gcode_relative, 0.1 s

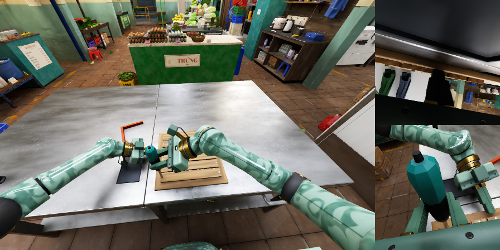R 397 85 162, 3 87 -50, 100 -3 0, 32. L 523 106 30, 15 -86 -49, 99 17 0, 0. Base. Head -6 45. Camera 167 -8 561, 70 -7 -71, -10 -100 0

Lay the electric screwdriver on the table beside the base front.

T1 G91 G1 X0.4 Y-0.2 Z-1.1 A0.0 B0.0 C0.0 S21.9
T2 G91 G1 X0.0 Y0.0 Z0.0 A0.0 B0.0 C0.0 S0.1
